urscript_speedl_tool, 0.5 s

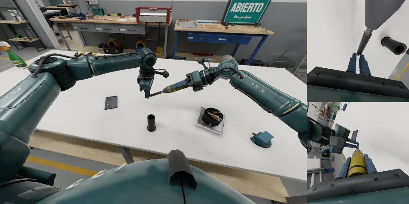R 103 317 410, -81 55 20, 55 60 58, 37. L -31 393 443, -3 100 7, -20 6 -98, 11. Base. Camera 521, 0 71 70, 100 0 0

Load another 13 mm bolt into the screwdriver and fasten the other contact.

speedl(in_tool([0.000, 0.000, 0.000, 0.00, 0.00, 0.00]), a=5) # right
rq_move(255) # right
speedl(in_tool([-0.002, 0.000, -0.025, 0.00, 0.00, 0.00]), a=5) # left
rq_move(230) # left
set_base([0.000, 0.000, 0.000])
